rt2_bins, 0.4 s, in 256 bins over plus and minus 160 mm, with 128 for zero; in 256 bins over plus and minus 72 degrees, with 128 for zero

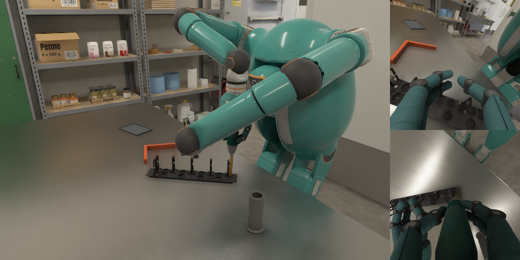R 356 81 912, 2 -3 -100, -64 77 -4, 25, tips 0 -22 145, 12 19 146, -12 22 146. L 437 -9 864, -53 -71 -47, -85 48 23, 8, tips 0 13 146, 12 -12 147, -12 -13 147. Base. Camera 889 732 1259, -48 -80 -36, -85 52 -2

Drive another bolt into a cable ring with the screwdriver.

0 128 129 125 128 128 128 234 128 128 128 128 129 129 128 128 128 128 128 124 128 128 128 238 128 128 128 128 128 128 128 128 128 128 128 128
